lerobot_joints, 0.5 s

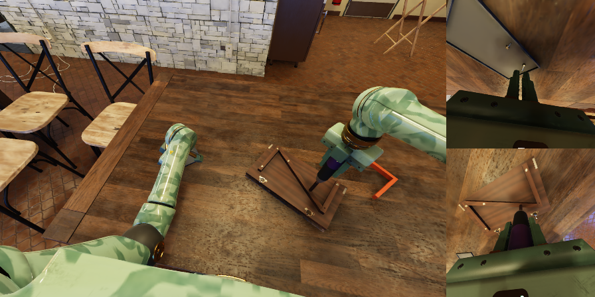R joints 67 49 -69 109 111 -116 -40, 444 -237 956, 0 0 -100, -71 -70 0, 33. L joints 22 -9 1 83 1 -112 110, 483 287 793, 11 46 -88, -97 24 0, 7. Torso joints 366. Base. Camera 129 12 1395, 60 10 -79, 16 -99 0
{"right_j1.pos": 67.4, "right_j2.pos": 49.1, "right_j3.pos": -68.9, "right_j4.pos": 108.8, "right_j5.pos": 111.3, "right_j6.pos": -116.1, "right_j7.pos": -40.4, "right_grip.pos": 30, "left_j1.pos": 22.1, "left_j2.pos": -8.6, "left_j3.pos": 1.4, "left_j4.pos": 83.0, "left_j5.pos": 0.5, "left_j6.pos": -111.9, "left_j7.pos": 109.8, "left_grip.pos": 7, "t1.pos": 366.2, "forward.pos": 0.0, "left.pos": 0.0, "turn_left.pos": 0.0}

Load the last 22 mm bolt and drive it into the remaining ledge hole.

{"right_j1.pos": 66.7, "right_j2.pos": 49.0, "right_j3.pos": -69.0, "right_j4.pos": 108.4, "right_j5.pos": 110.3, "right_j6.pos": -115.5, "right_j7.pos": -40.9, "right_grip.pos": 21, "left_j1.pos": 21.6, "left_j2.pos": -8.1, "left_j3.pos": 0.9, "left_j4.pos": 81.5, "left_j5.pos": 0.1, "left_j6.pos": -110.0, "left_j7.pos": 110.2, "left_grip.pos": 8, "t1.pos": 365.9, "forward.pos": 0.0, "left.pos": 0.1, "turn_left.pos": 0.0}
